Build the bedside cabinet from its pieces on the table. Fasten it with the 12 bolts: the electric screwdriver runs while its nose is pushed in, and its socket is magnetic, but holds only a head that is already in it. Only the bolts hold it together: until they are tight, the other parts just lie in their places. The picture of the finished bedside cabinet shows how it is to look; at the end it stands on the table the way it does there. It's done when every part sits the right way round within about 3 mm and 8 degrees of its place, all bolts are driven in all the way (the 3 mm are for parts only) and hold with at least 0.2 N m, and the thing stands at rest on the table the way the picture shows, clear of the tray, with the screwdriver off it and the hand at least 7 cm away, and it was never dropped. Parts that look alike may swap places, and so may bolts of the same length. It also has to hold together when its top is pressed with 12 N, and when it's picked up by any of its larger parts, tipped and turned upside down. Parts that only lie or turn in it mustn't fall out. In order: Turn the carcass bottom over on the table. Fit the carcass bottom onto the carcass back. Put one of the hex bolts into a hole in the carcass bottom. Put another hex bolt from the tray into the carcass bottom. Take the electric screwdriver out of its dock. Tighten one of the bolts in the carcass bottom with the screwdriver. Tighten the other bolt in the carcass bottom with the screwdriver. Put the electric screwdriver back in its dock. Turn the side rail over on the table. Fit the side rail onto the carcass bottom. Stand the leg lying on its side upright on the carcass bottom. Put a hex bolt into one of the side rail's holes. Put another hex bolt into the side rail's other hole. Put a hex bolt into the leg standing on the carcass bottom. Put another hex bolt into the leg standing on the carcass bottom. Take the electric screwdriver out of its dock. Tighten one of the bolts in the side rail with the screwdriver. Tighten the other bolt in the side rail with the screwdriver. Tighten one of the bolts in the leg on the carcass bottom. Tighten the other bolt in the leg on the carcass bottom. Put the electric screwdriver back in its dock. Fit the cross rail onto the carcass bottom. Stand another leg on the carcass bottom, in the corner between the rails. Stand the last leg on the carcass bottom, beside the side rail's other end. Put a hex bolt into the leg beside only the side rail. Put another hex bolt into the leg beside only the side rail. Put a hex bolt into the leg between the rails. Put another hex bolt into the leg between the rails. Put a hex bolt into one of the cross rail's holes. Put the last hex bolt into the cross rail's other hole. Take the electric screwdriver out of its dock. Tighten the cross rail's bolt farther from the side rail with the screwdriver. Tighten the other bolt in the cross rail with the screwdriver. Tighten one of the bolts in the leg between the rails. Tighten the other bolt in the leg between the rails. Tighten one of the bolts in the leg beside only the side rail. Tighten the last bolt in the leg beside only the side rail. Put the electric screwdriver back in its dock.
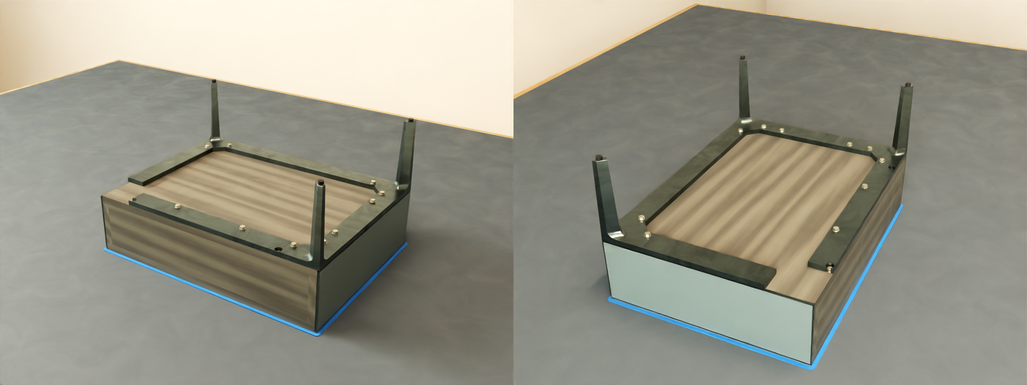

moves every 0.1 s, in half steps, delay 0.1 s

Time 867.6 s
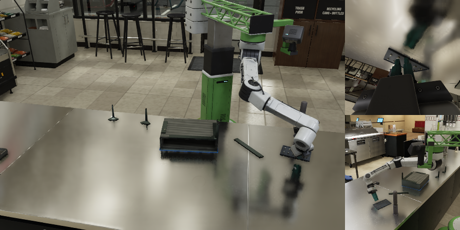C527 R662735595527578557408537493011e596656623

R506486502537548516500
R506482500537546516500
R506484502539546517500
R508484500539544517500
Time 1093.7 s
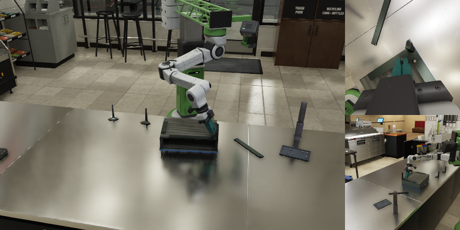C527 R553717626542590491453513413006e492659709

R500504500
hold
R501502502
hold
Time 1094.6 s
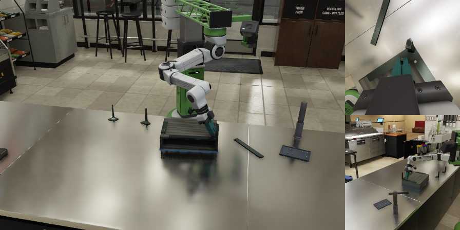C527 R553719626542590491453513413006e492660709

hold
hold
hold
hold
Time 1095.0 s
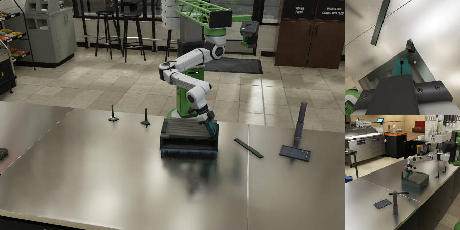C527 R553719626542590491453513413006e492660709

hold
hold
hold
R500500500
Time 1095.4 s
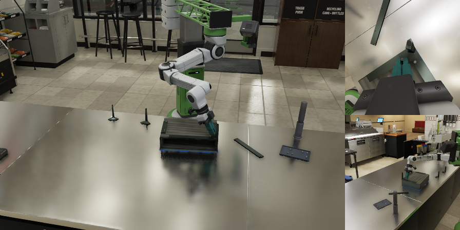C527 R553719626542590491453513413006e492660709

R500502500
R500504500
hold
hold
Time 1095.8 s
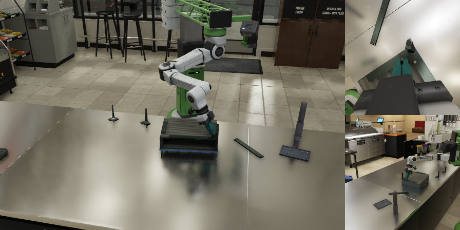C527 R553719626542590491453513413006e492660709

hold
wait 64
R499498502500500500515
R499498502500500500506
R500500500
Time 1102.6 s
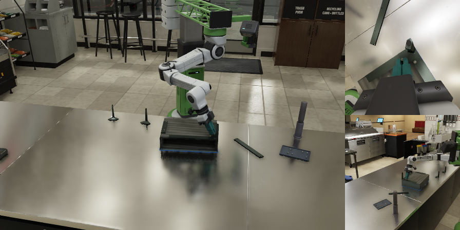C527 R553719626542590491453513413006e492661709

hold
hold
hold
hold
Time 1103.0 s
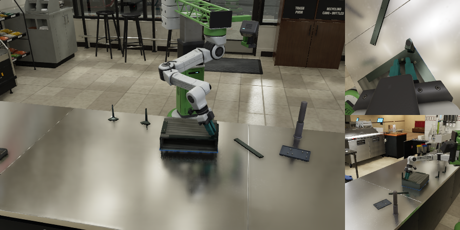C527 R553719626542590491453513413013e492661709

hold
R500490500
R500474500
R512460503499496502500e498472493
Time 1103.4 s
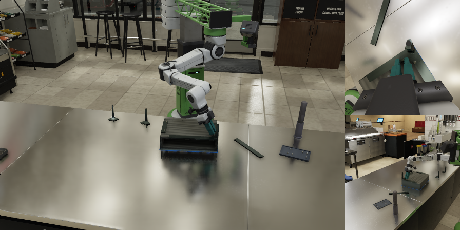C527 R553718626542590491453513413012e492660709

R537458510499492504505
R562462515500486506507
R584470520502480509500e527470460
R597474524502478509511
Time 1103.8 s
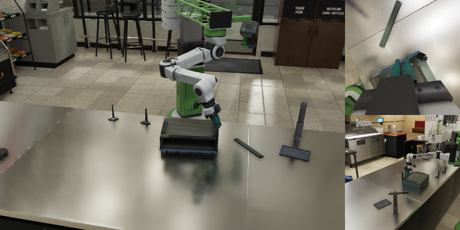C527 R563710628539592494460512409012e493655706

R602476521499478510500
R601476519499478510505e551472443
R598472520500476508500
R596470522500476508504
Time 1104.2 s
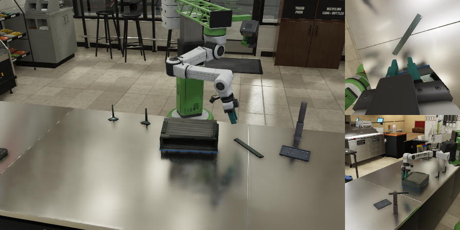C527 R585704633532595500475509404027e502649694

R600472523499478510500e566468445
R602474521499478510504
R601476523499478510500
R600476521498478508505e583474454
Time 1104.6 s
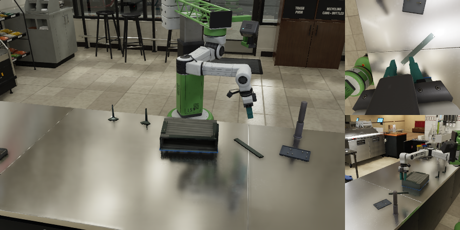C527 R607699638525597505491507401035e517642682

R598476520495478509500
R597474518495478509504
R598476522497476510500e595476470
R598474522496476507504
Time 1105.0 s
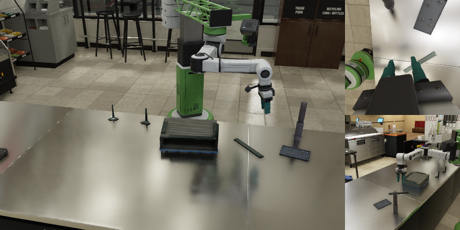C527 R628693642517598506508505400044e536637673

R598472522496478507500
R598472520495478509504e603472486
R598476520494478509500
R598474520494478507505
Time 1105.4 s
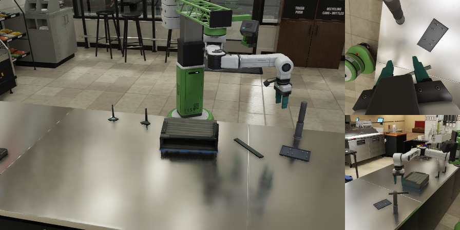C527 R650688647509599506525503403052e559632669

R596474520494478507500e608482508
R596472520492478506504
R597474518492478506500
R581482514494482507500
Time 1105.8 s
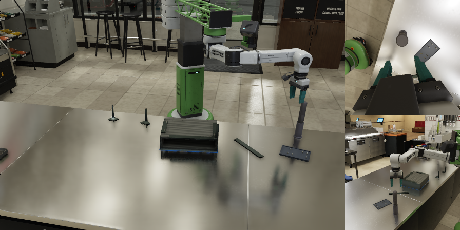C527 R671682651503600502540500409061e582628670

R553498510497488505500e563496519
R526510505
R510514501
R502512501
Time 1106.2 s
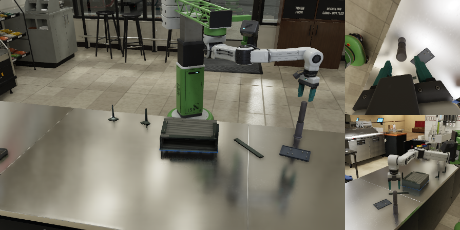C527 R681682653500600500547500412061e597627674

hold
R500500500
hold
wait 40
R501506502500500500495
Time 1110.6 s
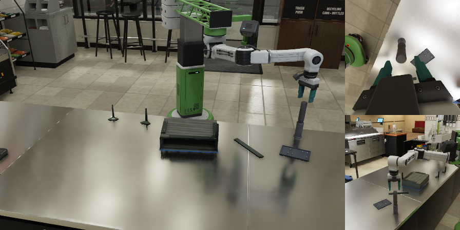C527 R681683653500600500547500412061e597628674

R502520507
R504536509500500500489
R503552505
R499562502500500500488e497528497
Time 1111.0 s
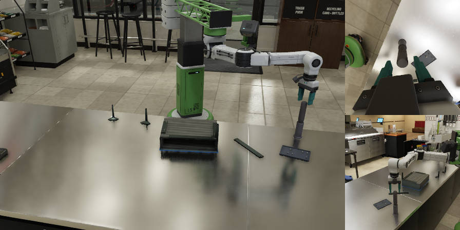C527 R682689654500600500547500412053e598631674

R498558499
R498550499
R498542499
R499532502
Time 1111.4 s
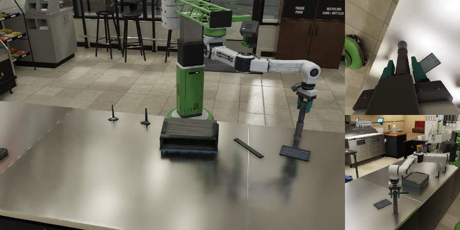C527 R682701654500600500547500412046e598637673

R499522502
R499512502
hold
R500500500
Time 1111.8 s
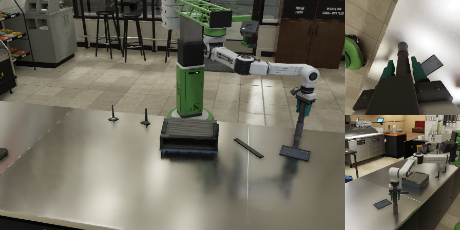C527 R681706654500600500547500412046e597640673

R500500500500500500460
R500500500500500500460
R500498500500500500460
hold
R500498500500500500463
hold
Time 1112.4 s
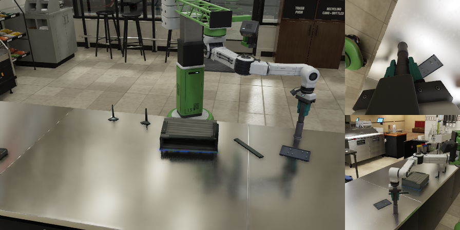C527 R681706654500600500547500412032e597641673

hold
hold
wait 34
R498486501
R498468501e494478498
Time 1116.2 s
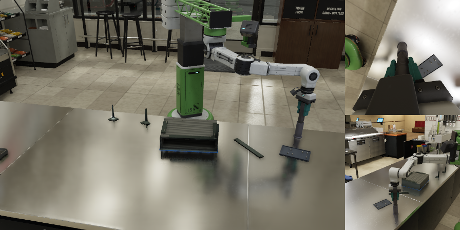C527 R681706654500600499547499412032e597641673

R498444499
R499430498
R498428499
R498422501e497456505
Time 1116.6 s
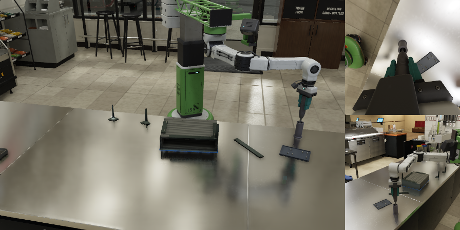C527 R681694654500600500547500412032e597635673

R489432503500502500500
R480440505500504500500
R466448503500508500500
R451456505500510500500e450468493
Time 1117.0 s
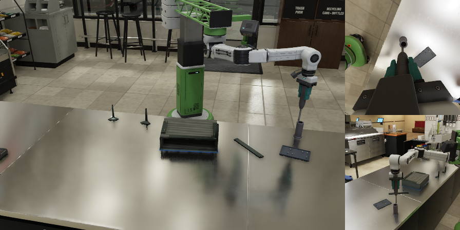C527 R678680655501600500545499411032e594627673

R429468504500514500500
R410478503500518500500e409478490
R398490502500522500500
R392498502500522500500e391488496
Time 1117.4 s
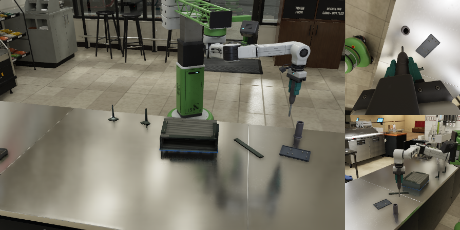C527 R661674655501600499534499406032e579622671

R390500501502522501500
R392500502502524501500e395490511
R392502502502524501500
R392500502500522500500
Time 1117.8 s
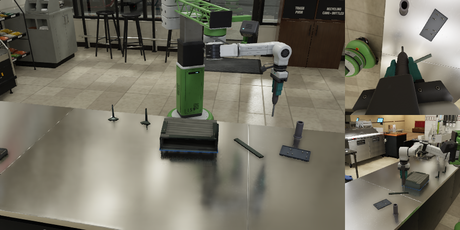C527 R638675656501600499517499402032e556620671

R394498501500522500500e402490527
R394498502501522502500
R394496502501522502500
R396496503500524500500e409496546
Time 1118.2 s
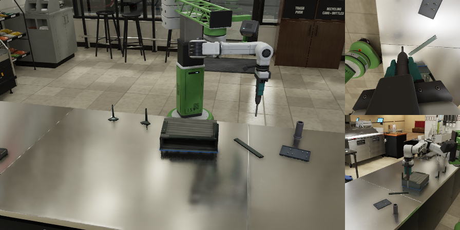C527 R615675656500600499501499400032e534618677

R396498503500524500500
R396502503500522500500e417498556
R395502505502522501500
R395498507500522500500
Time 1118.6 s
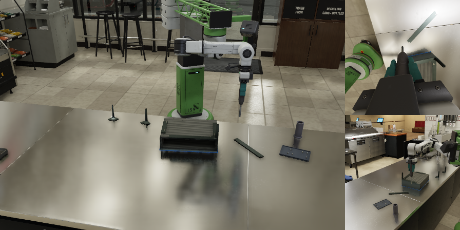C527 R592675657501600499483499401032e514618688

R393498506500522500500e426502569
R388500507499522502500
R389498505501522502500
R389496503502524501500e444504576
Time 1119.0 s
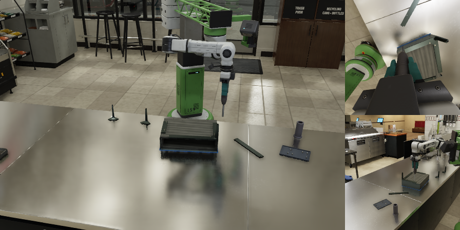C527 R568676658500600499467499406032e497619703

R392494502500524500500
R394496502500522500500e457504573
R395500505500522500500
R392500508499522502500
